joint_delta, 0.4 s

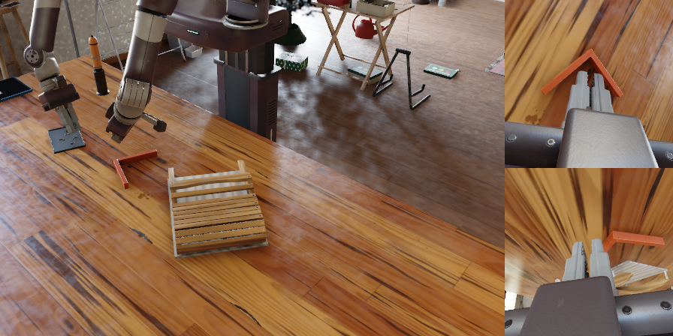R joints 4 53 46 57 52 38 35, 481 -110 106, 1 49 -87, -100 -6 -5, 9. L joints 4 42 57 55 53 47 -115, 454 85 148, -6 -59 -80, -90 -31 30, 6. Torso joints 835. Base. Camera 1026 1089 825, -60 -55 -58, -67 74 0

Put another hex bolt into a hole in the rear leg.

R529560429531205360654501 L591476461602367435798494 B500500500
